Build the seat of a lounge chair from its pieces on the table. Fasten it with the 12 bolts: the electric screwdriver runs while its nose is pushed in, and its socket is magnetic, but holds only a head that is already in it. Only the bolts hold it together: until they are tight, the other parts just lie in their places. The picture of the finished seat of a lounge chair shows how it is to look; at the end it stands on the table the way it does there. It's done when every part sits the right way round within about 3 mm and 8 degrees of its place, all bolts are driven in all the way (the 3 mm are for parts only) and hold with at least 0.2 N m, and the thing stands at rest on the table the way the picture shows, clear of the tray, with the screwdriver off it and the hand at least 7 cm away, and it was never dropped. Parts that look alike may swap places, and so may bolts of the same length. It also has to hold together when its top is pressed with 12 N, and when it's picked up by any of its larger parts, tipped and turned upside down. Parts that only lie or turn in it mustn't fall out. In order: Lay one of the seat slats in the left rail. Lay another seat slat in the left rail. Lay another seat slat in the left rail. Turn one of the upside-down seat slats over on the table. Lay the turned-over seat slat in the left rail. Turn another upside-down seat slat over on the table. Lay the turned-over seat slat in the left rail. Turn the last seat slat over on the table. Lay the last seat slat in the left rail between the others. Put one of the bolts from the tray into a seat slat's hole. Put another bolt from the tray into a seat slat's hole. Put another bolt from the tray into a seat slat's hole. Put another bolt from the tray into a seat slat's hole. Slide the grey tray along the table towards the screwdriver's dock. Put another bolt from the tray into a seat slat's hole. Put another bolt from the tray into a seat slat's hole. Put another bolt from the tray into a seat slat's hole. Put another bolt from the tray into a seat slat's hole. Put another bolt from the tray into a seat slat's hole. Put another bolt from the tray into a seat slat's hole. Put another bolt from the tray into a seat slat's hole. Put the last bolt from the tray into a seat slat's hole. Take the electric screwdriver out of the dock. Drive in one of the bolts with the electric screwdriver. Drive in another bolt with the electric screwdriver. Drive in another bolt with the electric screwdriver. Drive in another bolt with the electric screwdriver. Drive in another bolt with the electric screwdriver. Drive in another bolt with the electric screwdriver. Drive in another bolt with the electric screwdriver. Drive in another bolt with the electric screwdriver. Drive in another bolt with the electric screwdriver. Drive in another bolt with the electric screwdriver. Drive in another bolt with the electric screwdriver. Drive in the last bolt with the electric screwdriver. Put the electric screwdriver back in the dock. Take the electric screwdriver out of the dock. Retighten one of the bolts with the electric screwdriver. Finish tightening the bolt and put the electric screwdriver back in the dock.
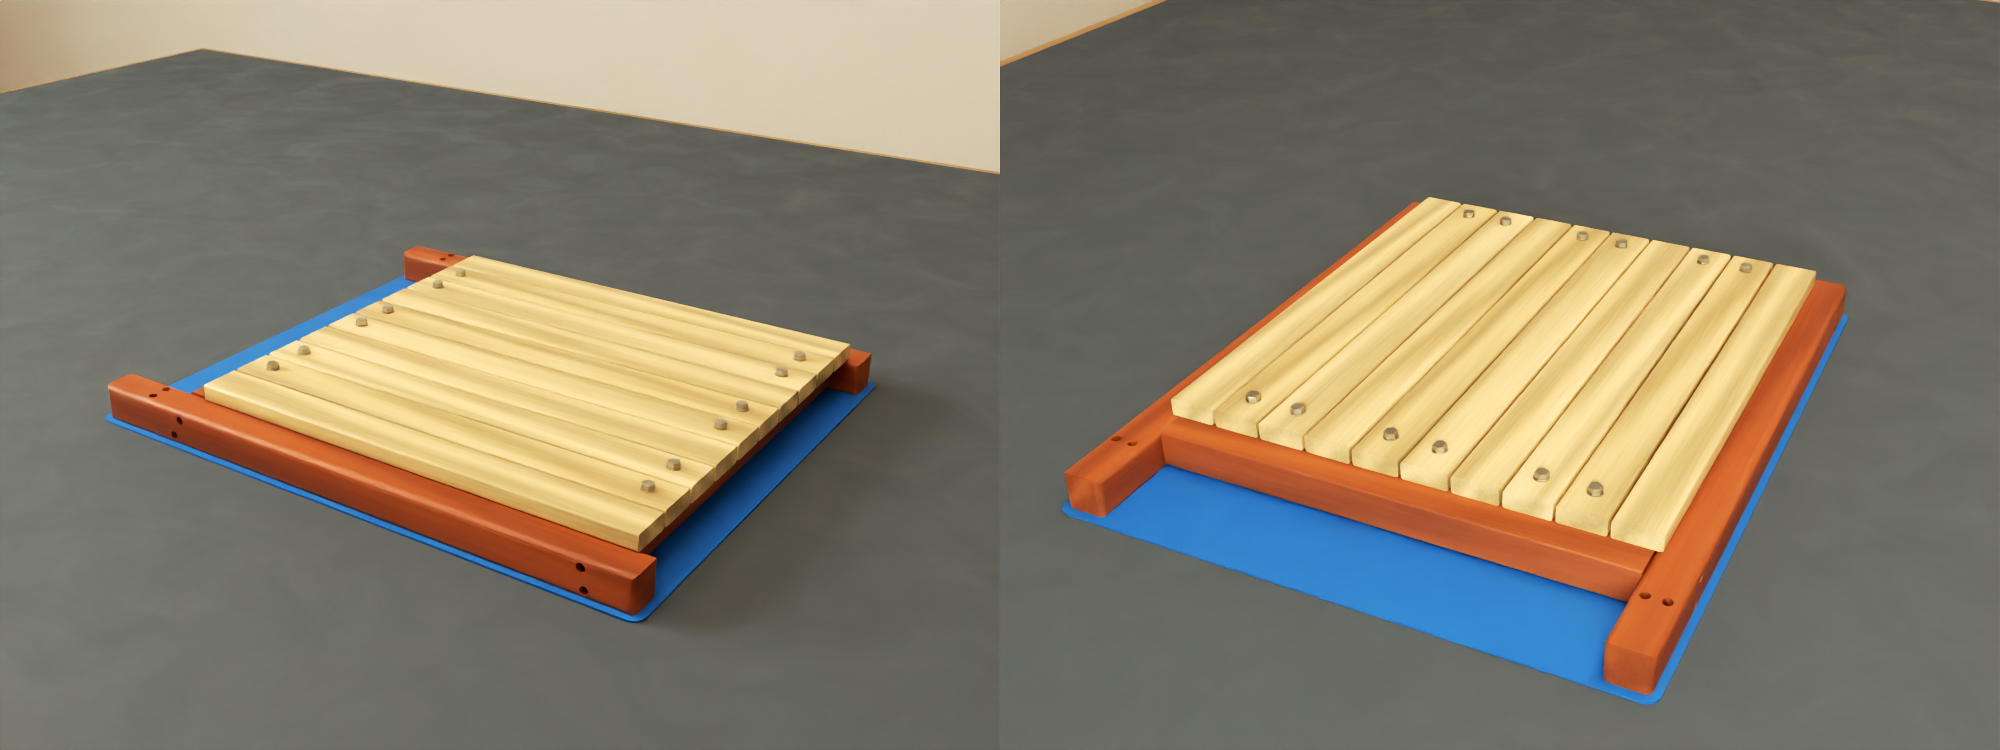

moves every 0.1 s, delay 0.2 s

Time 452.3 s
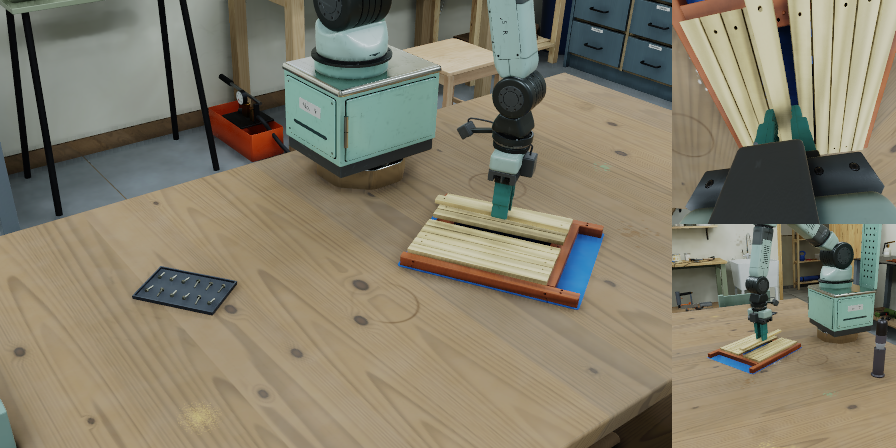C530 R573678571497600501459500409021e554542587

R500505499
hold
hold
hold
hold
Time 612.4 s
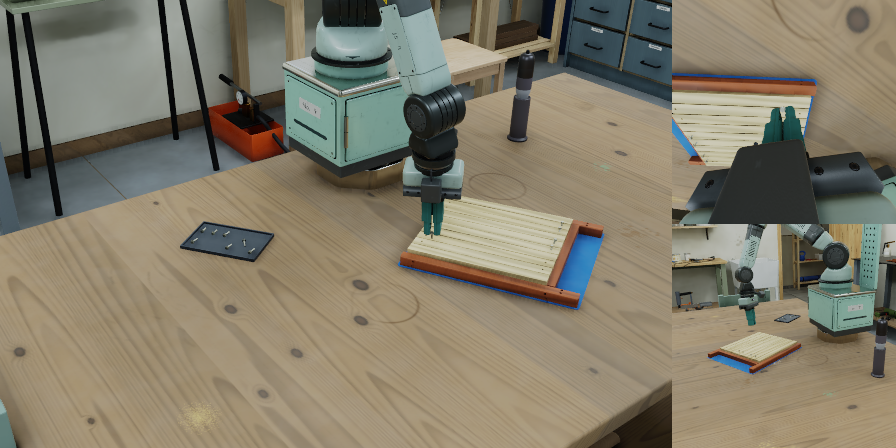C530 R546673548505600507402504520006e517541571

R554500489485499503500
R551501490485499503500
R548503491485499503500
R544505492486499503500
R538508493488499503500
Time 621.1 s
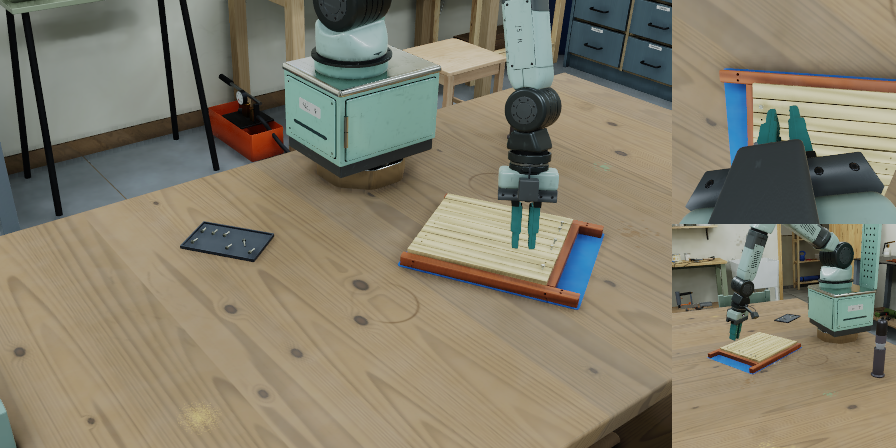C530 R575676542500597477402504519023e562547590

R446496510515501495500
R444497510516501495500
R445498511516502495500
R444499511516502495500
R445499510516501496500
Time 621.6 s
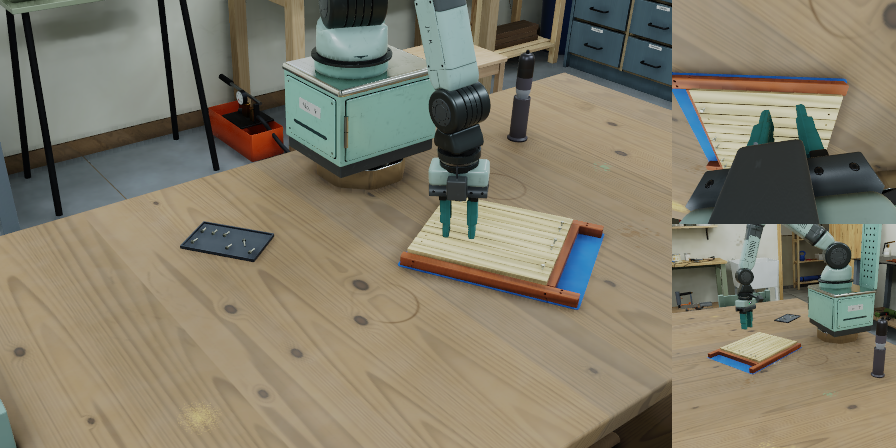C530 R545673548510599506403508525032e517541571

R444499509516502496500
R444500510516502496500
R444501510516502496500e445517499
R443501511516501496500
R444501510515501496500
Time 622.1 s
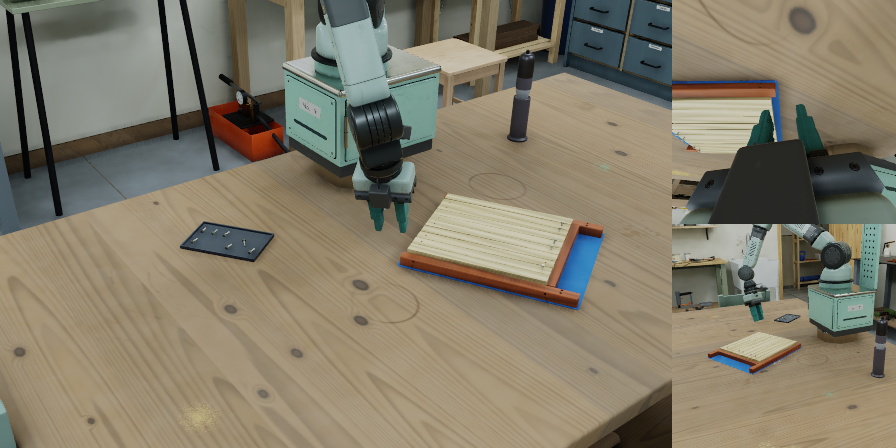C530 R516673553518593532405508530032e486547569

R443501510516501497500
R445502510516501497500
R445503510515501497500
R445504510515501497500
R445505509516501497500
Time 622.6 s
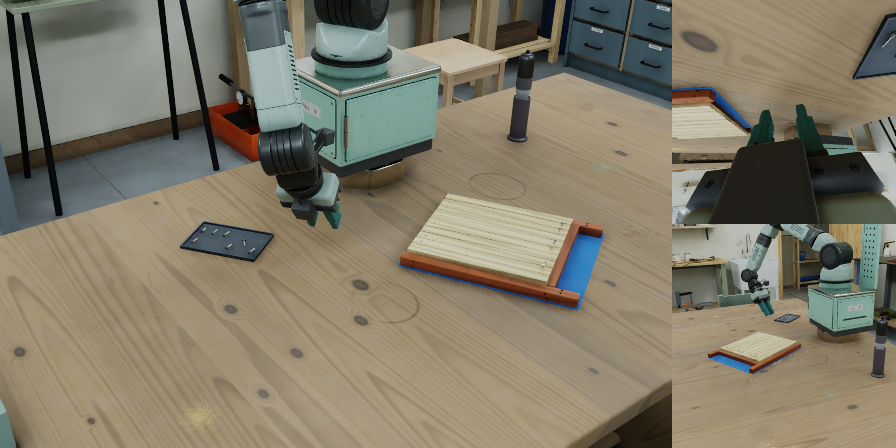C530 R488673559526579556406507534032e467558570

R447506508516501497500
R448507508516501497500
R452508508515501497500e481543499
R457510508514500498500
R465512506512500498500
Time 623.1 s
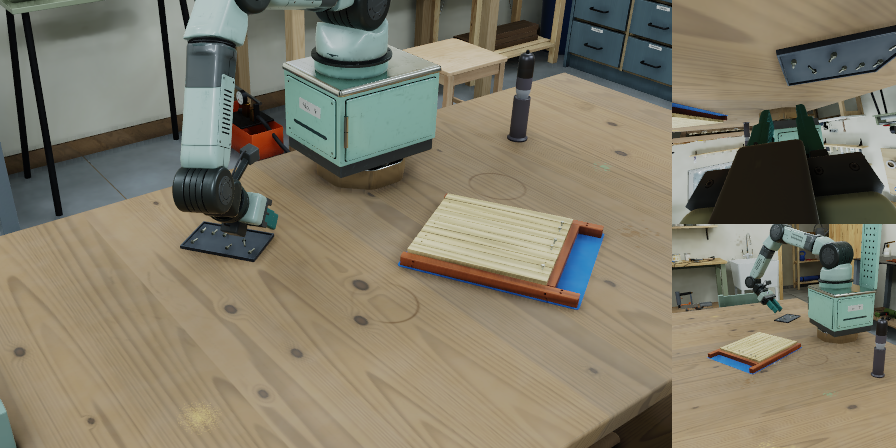C530 R461676564532559574407503537032e456577569

R477512504509500499500
R485511503506500499500
R493508501
R497506500
hold
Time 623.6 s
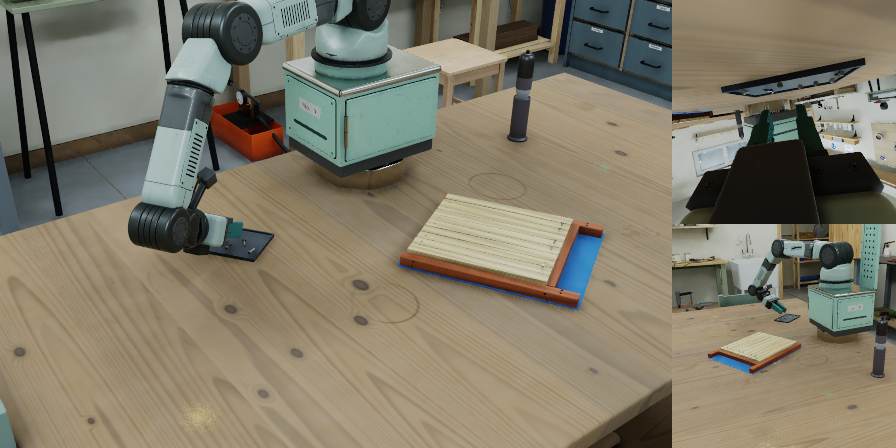C530 R449682566533547582407501538032e452594568

hold
hold
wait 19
R500500500501500500479
hold
hold
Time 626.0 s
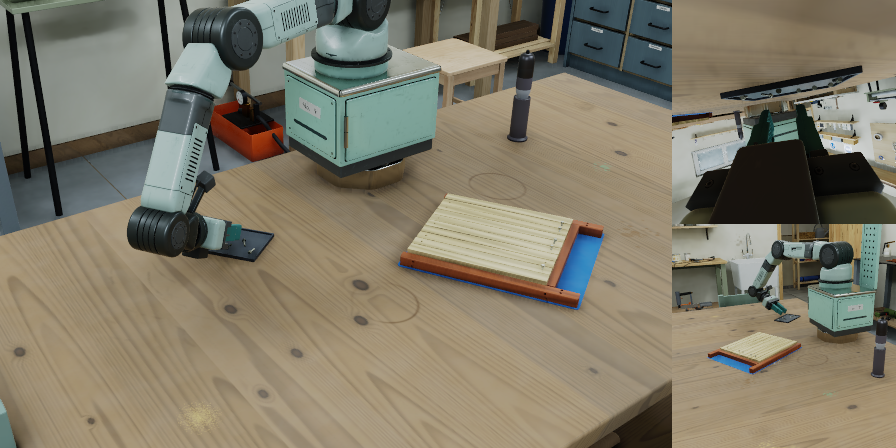C530 R449682566533547582407500537032e453595568

hold
hold
hold
R500501500
R500503500
R500506499
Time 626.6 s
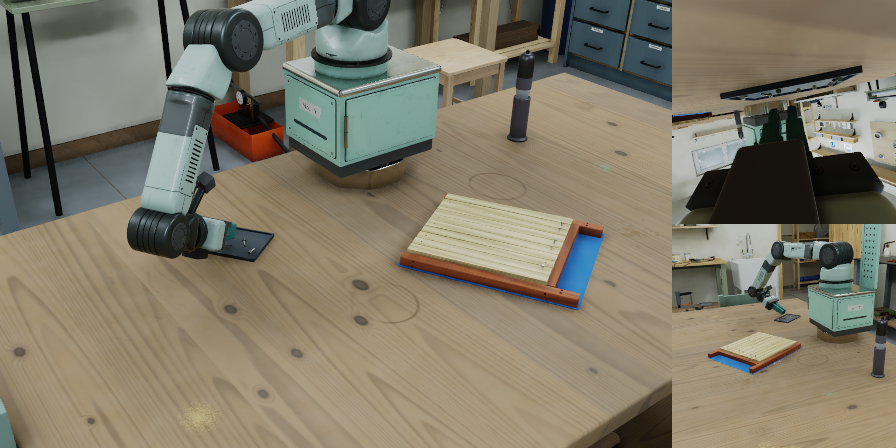C530 R449682566533547582407500537011e453595568

R500509499
R500510499
R500510500
R500508500
R500506500
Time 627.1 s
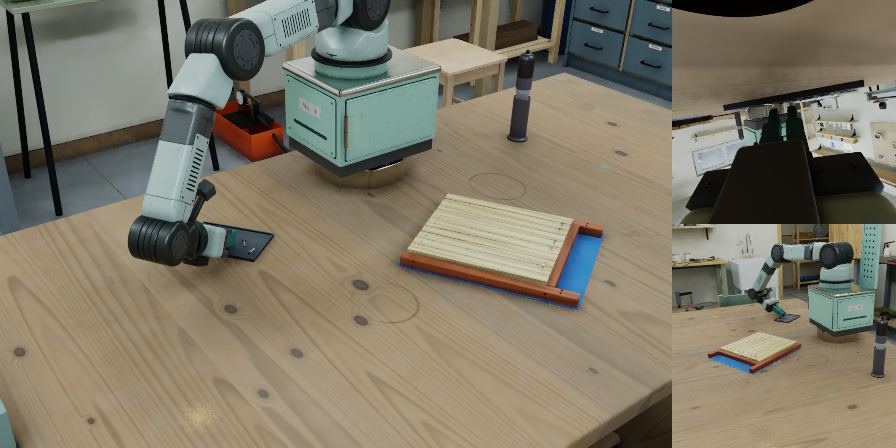C530 R449686565533547582407500537011e453600568

R500504500
hold
hold
R500501500499500500489
hold
hold
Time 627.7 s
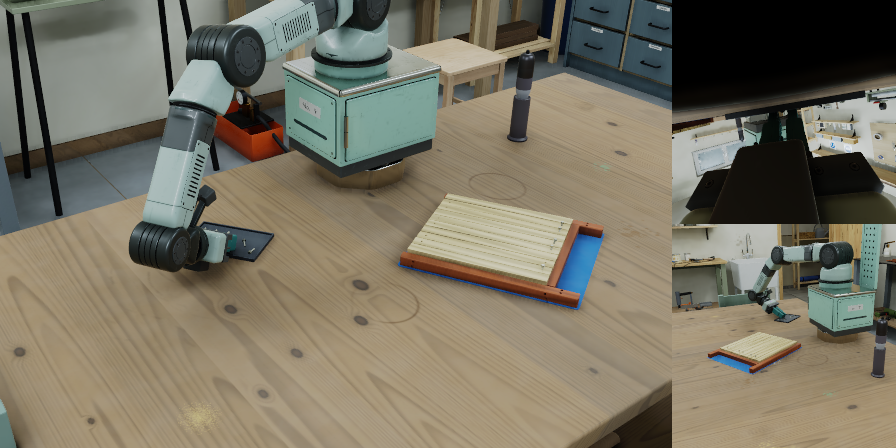C530 R449688565533547582407500537011e453601568

hold
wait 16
R501499500
R501496500
R503492499499500500500
R508488499497500501500
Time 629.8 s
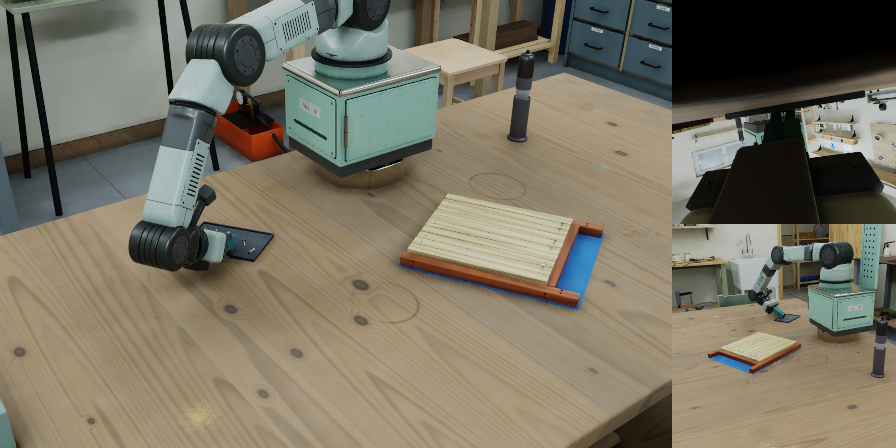C530 R449688565533547582407500537006e453600568

R516486498494500502500
R525484497492500502500e503458502
R535485496489499502500
R543487496487499503500
R549490495485499503500
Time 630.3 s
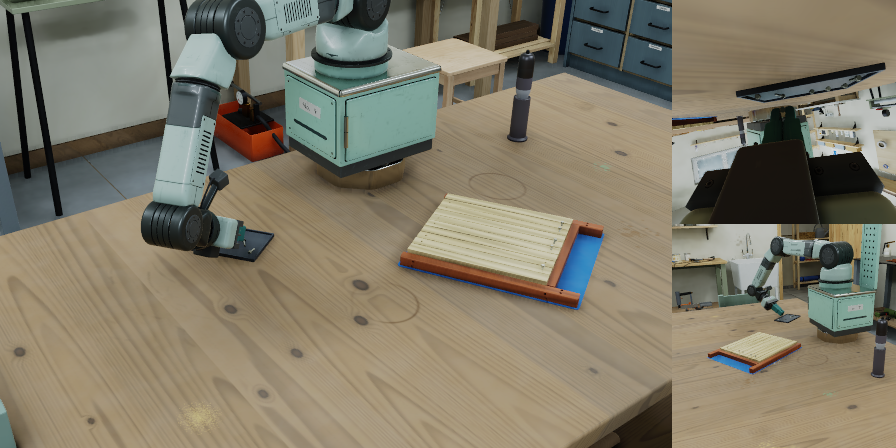C530 R455682565532554578407501537006e454588568

R551492494485499503500
R552492493485499503500
R555493492485499503500e524466502
R552495492486499503500
R553495492486499503500
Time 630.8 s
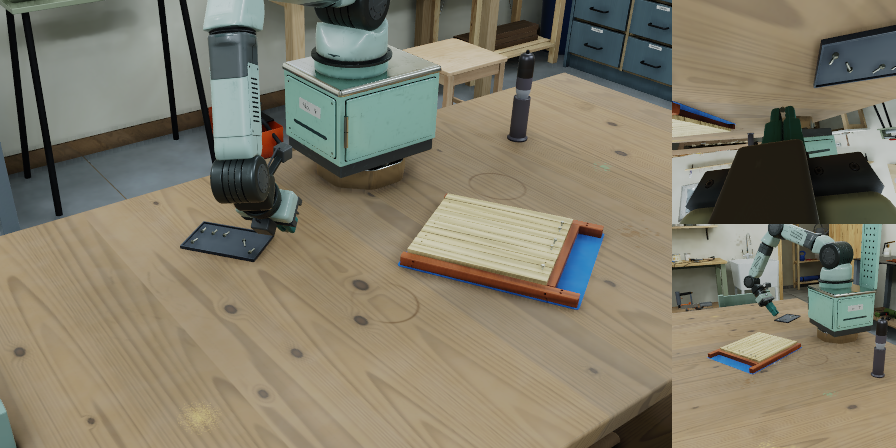C530 R480677562526573563406504534006e464565568

R552495493486499503500
R553496493485499504500
R552496493485498504500
R551496493486498504500
R552496493486498503500
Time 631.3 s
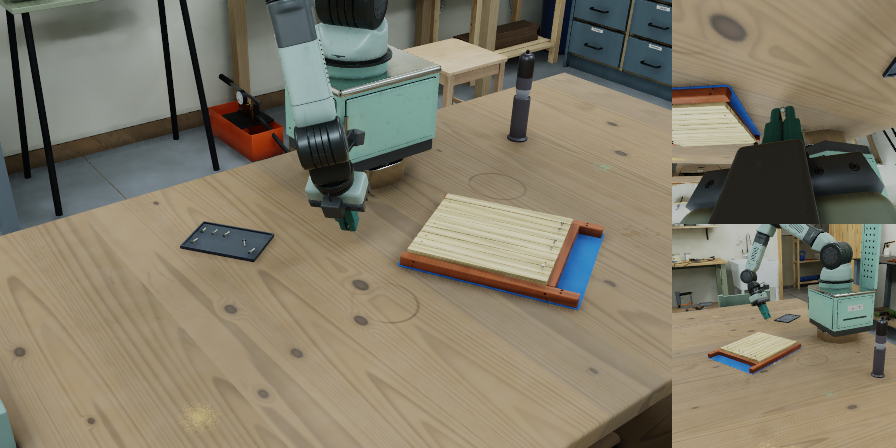C530 R510675557518590540405506530006e484549568

R552497493486498504500
R551498493486498504500
R552498492486499504500
R551498492486499504500
R552499493486498504500
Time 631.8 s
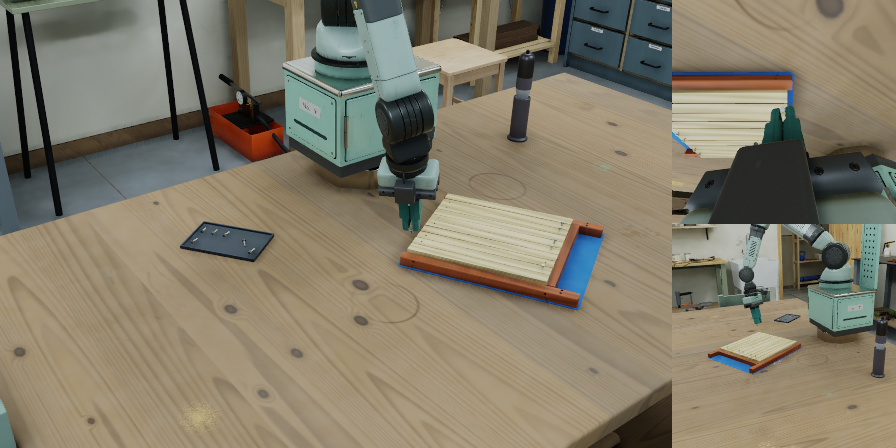C530 R534673554511597520404505526006e505542569

R554499493486498505500
R551499493486498505500
R551499493486498505500
R551501493485498505500
R547503493486498505500
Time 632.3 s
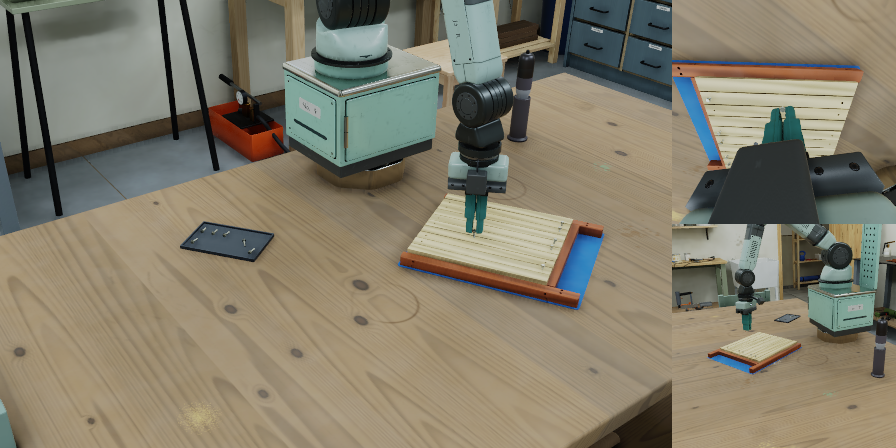C530 R560673549502600496403503522006e539540579

R542505494487498505500
R534508495489498504500
R528510497490499503500
R517511497493499502500
R512510499496499502500
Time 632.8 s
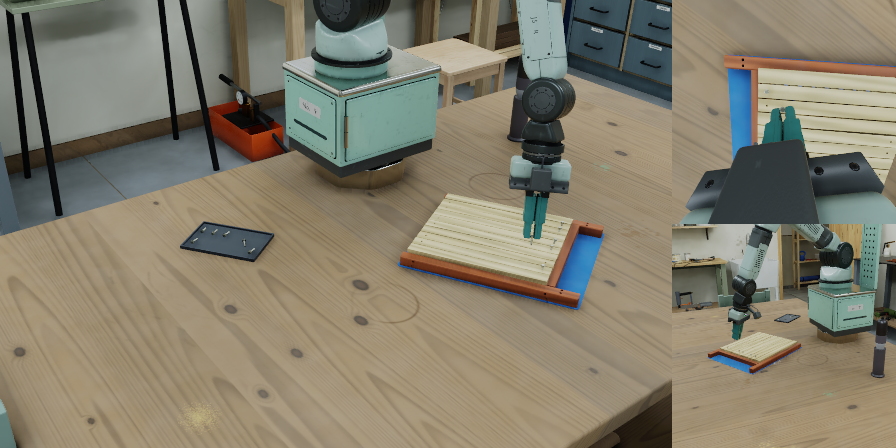C530 R584675545493596471402499518006e572549600

R504507499
R502504500
hold
R500501500
hold
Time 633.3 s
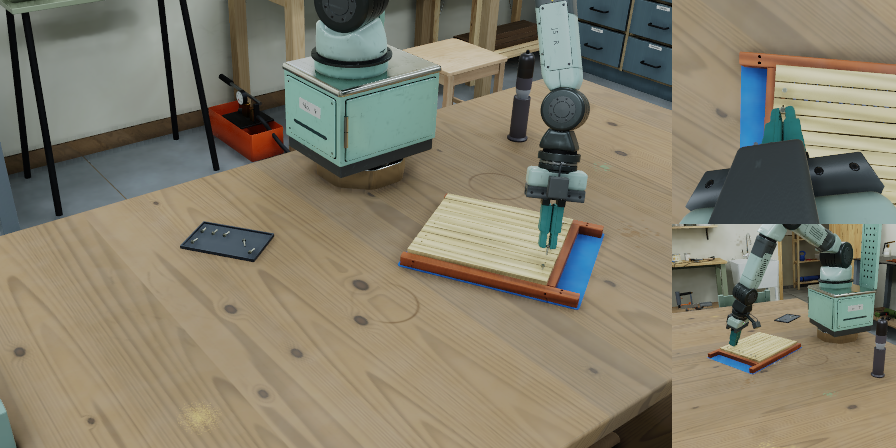C530 R589679544492594466402497518006e577554603

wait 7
R500501500
R500504500
R500507500
R500509500
R500508500
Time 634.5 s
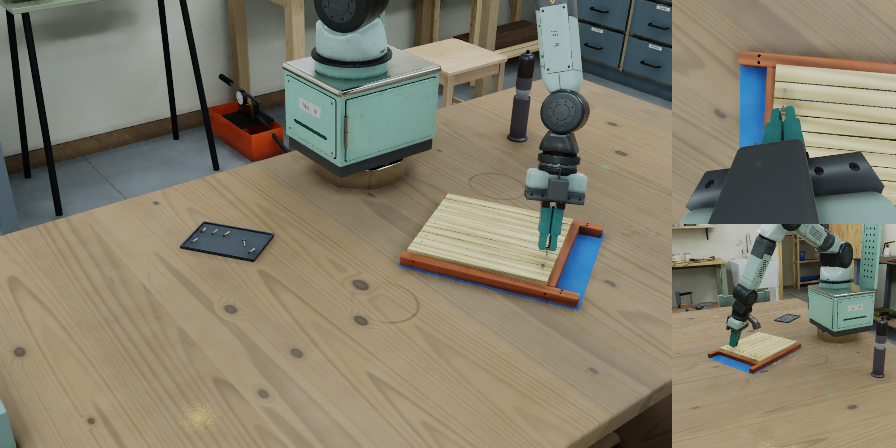C530 R589680544491594466402497518006e577555603

R500506500
hold
R500502500
hold
R500501500
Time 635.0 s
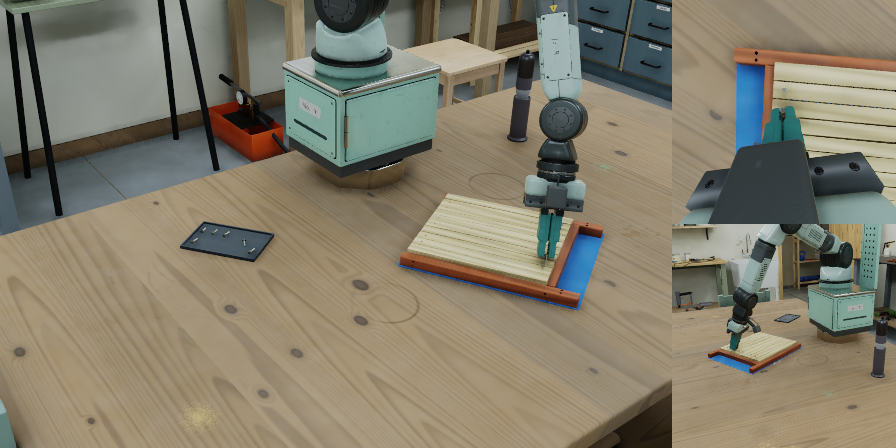C530 R589683544492594466402497517006e578557602

R499501500
R500501500
R500501499
R501502500
hold
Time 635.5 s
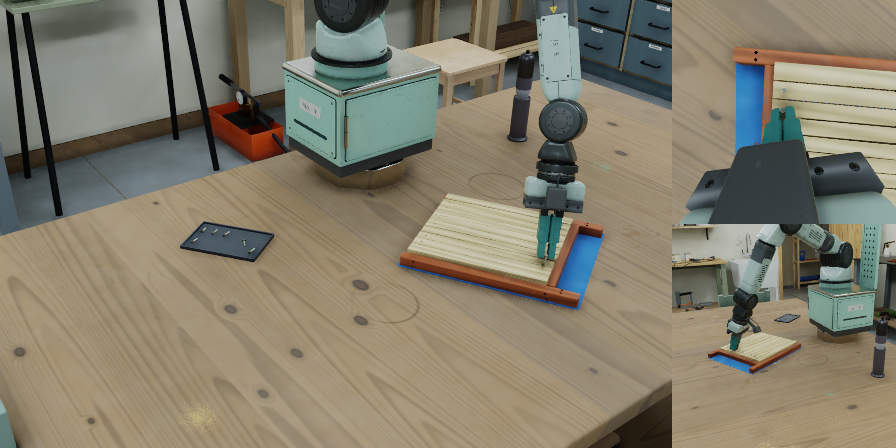C530 R589684544492594466402497517006e579558602

hold
R500501500
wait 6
Re504503505
R500501500500500500514
R500501500500500500506
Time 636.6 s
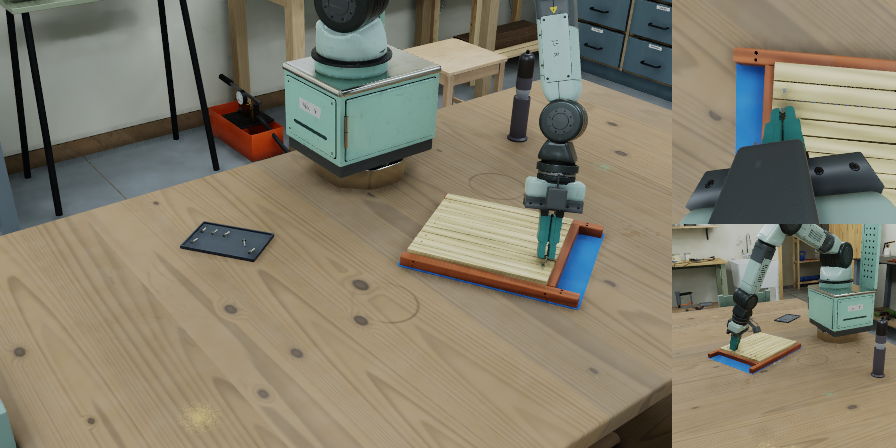C530 R589684544492594467402497518006e579558603

hold
hold
hold
hold
hold
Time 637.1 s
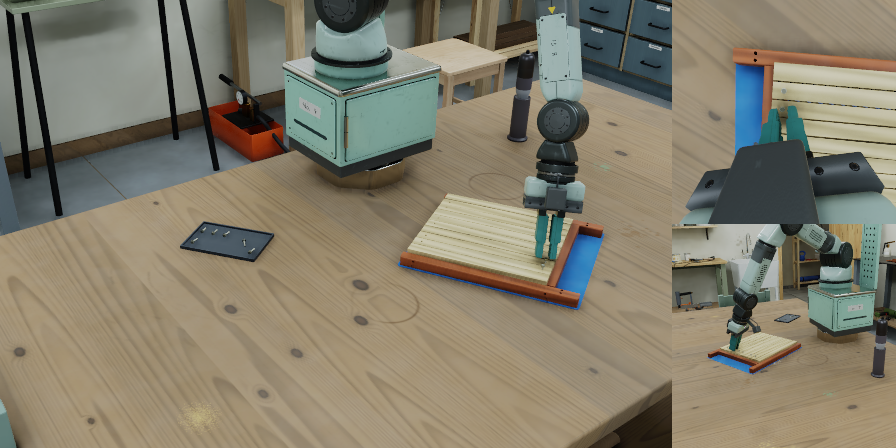C530 R589684544492594467402497518012e579558603

hold
hold
hold
hold
hold
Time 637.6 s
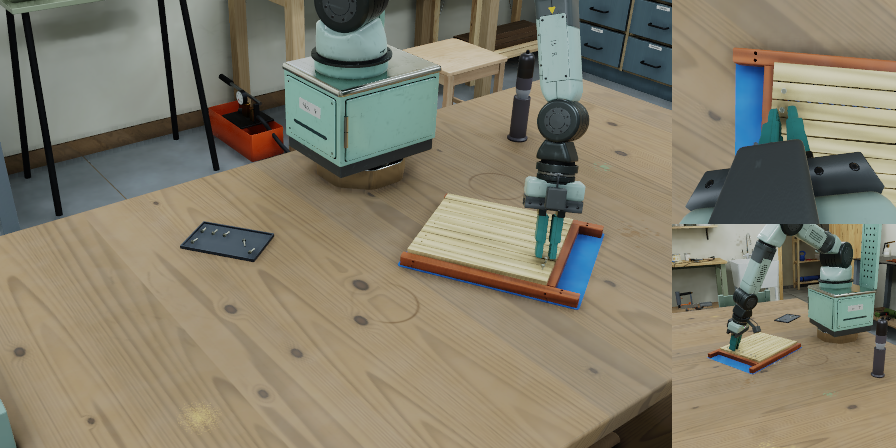C530 R589684544492594467402497518012e579558603

hold
hold
hold
hold
hold
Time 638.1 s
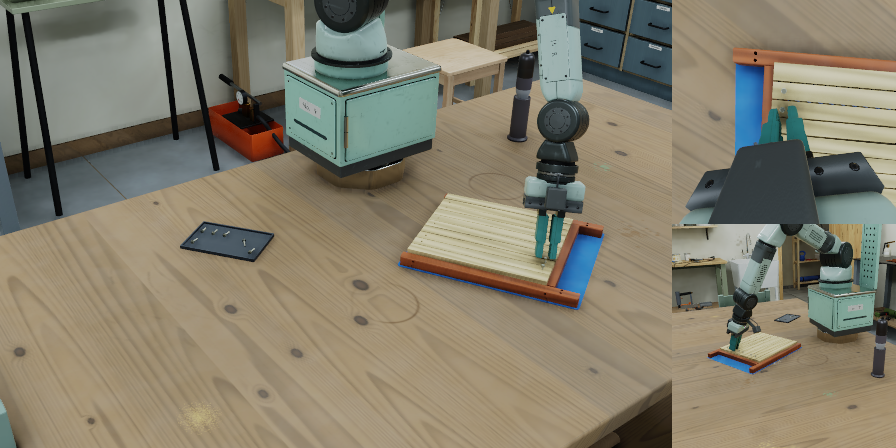C530 R589684544492594467402497518012e579558603

hold
hold
hold
hold
hold
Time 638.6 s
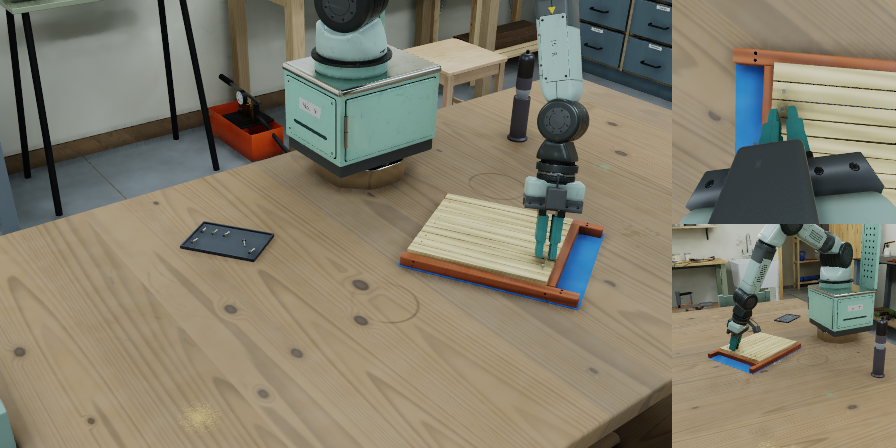C530 R589684544492594467402497518012e579558603

hold
hold
hold
hold
hold
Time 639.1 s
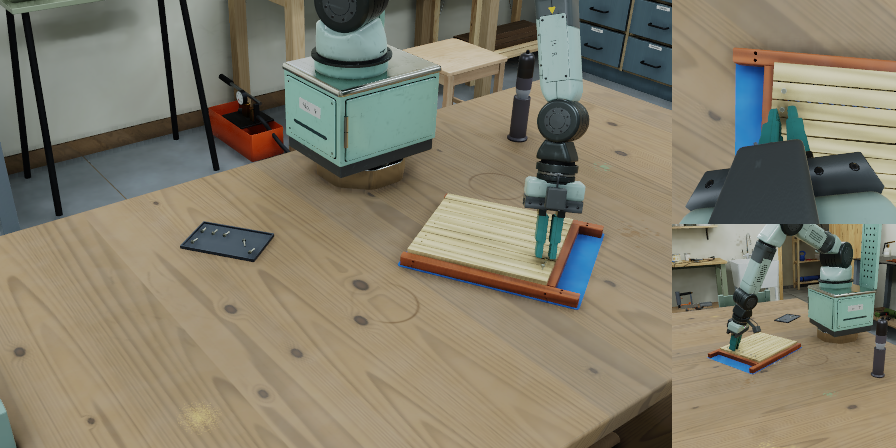C530 R589684544492594467402497518012e579558603

hold
hold
hold
hold
hold
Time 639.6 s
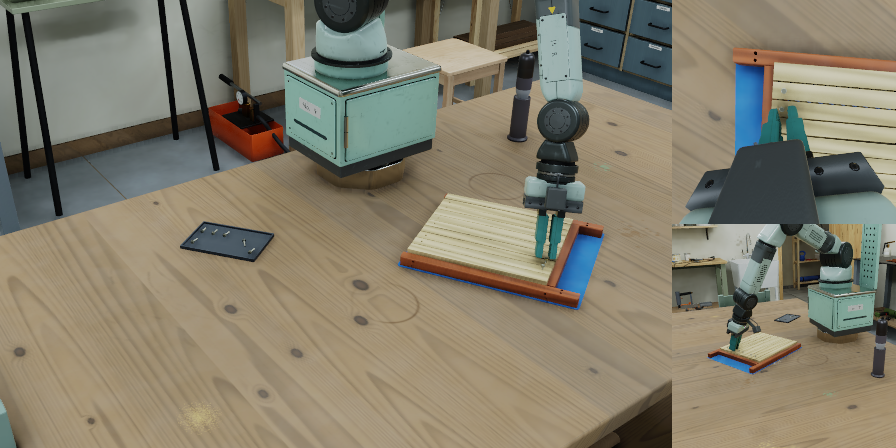C530 R589684544492594467402497518012e579558603

hold
hold
hold
hold
hold
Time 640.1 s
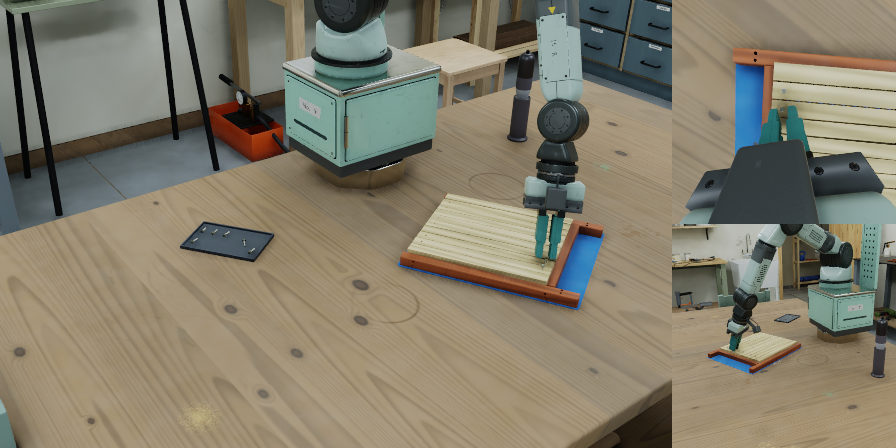C530 R589684544492594467402497518012e579558603

hold
hold
hold
hold
hold
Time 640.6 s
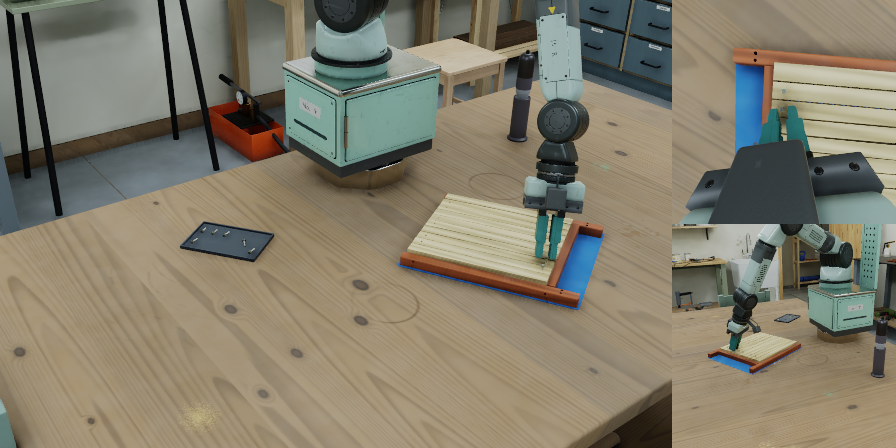C530 R589684544492594467402497518012e579558603

hold
hold
hold
hold
hold
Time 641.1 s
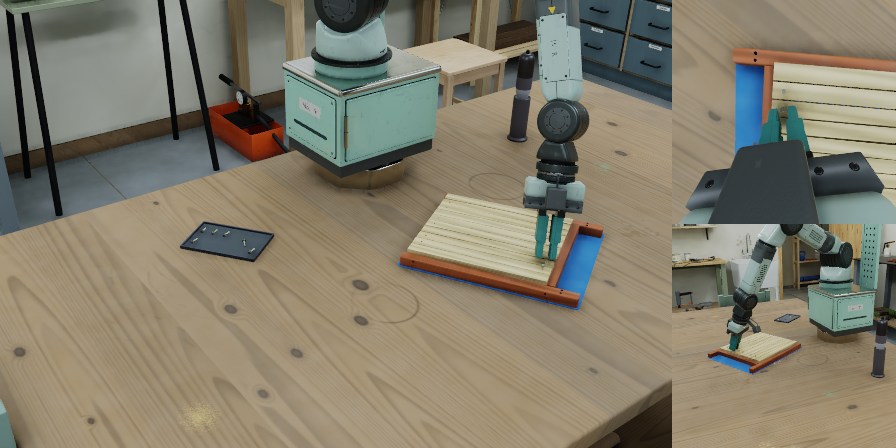C530 R589684544492594467402497518012e579558603

R501499500
R500497501
R498493501
R495488501502500499500
R488485503504501498500
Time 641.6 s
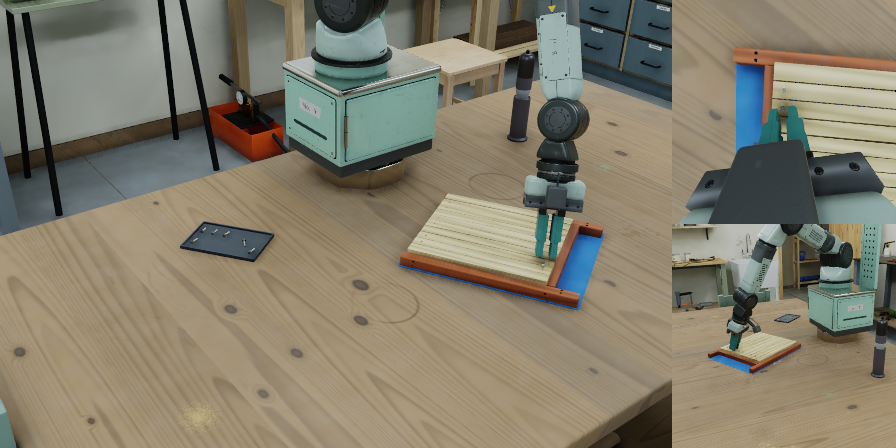C530 R588682545492594467402497517012e579557604

R479485505507501497520
R467487507510502496500
R457489508512502495500
R451492510513502494500
R450495511514502494500
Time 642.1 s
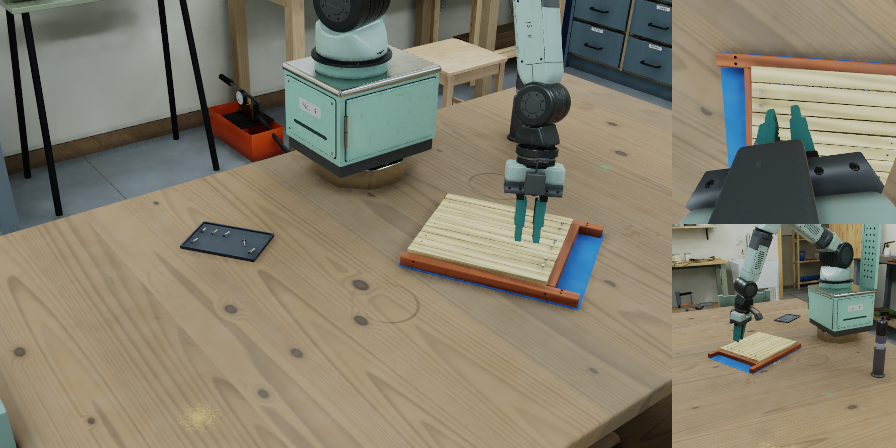C530 R575675548497598480402501520032e562545592

R447496511514503495500
R447497512514503495500
R445497512515502495500
R445498512515502494500
R447499512514502495500
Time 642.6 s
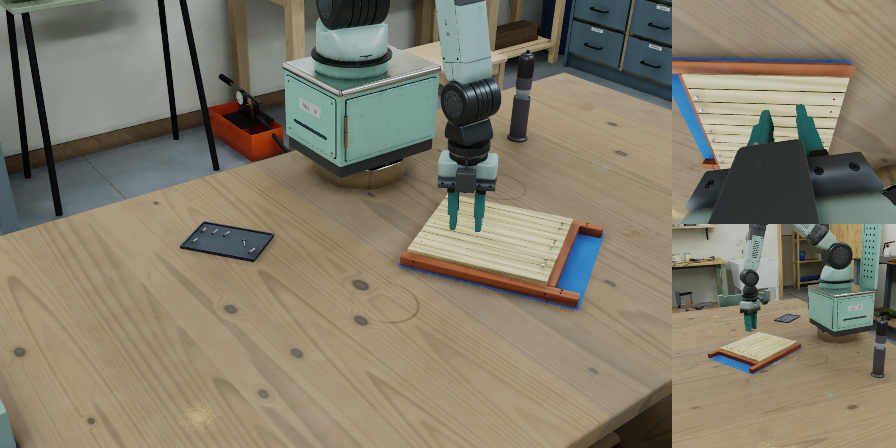C530 R549673554507600503403506525032e527538575

R446500512514503495500
R447499511515502495500
R447499511515502495500
R446500512515502496500
R446501511514503496500
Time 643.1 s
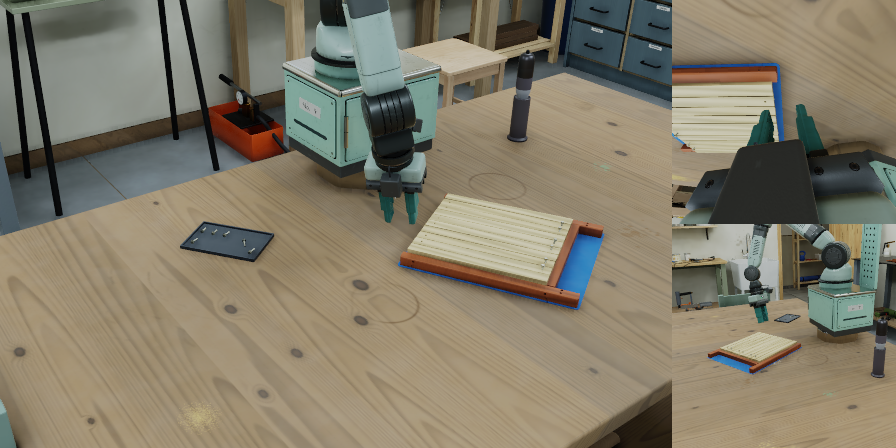C530 R522672561517595528405508530032e494542571

R447501511514502496500
R448501511514502496500
R448502511514502496500
R446503511515502496500e464524501
R448503510515502497500
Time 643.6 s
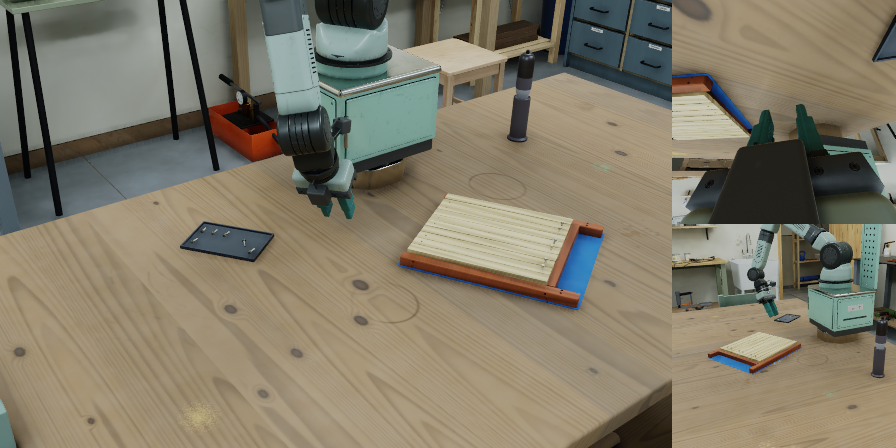C530 R497673566525585547407508535032e476548571

R447504510515502497500
R449505509514501497500
R448506510514501497500
R450507510514501497500
R454509510514501497500
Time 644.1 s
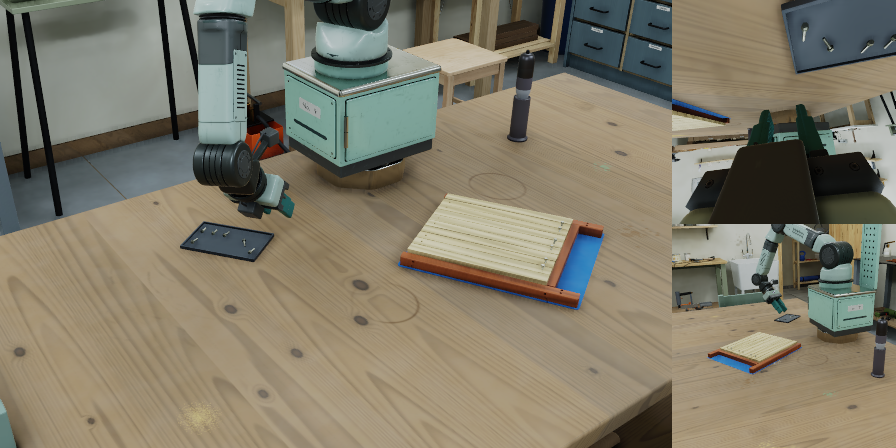C530 R470675572532568566409505540032e460562572

R460511508513501497500
R469512507511500498500
R478512505508500498500
R486510503505500499500
R493507501
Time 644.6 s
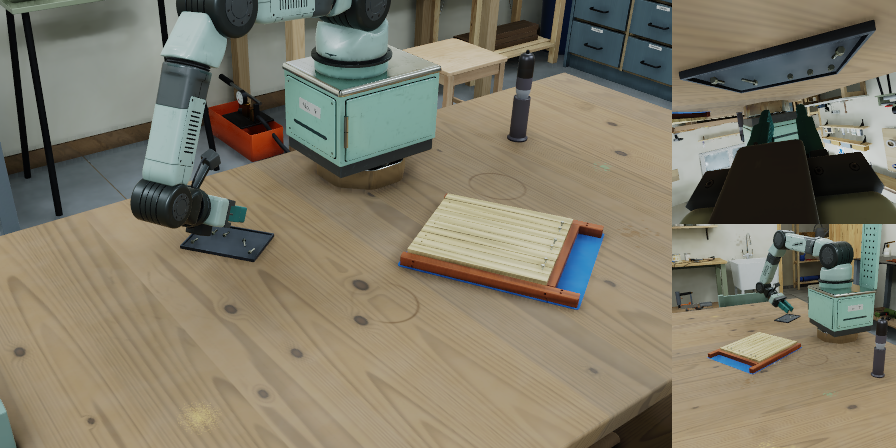C530 R449680576537549579409501542032e450585571

R497505500501500500500
hold
hold
hold
hold
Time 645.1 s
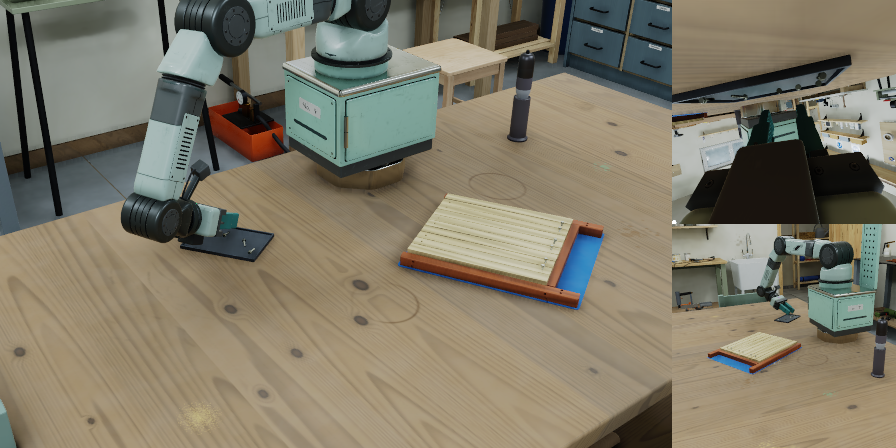C530 R447682577538547580410500543032e450589571

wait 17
R500500500500500500479
hold
hold
hold
hold
R500501500
R500504500
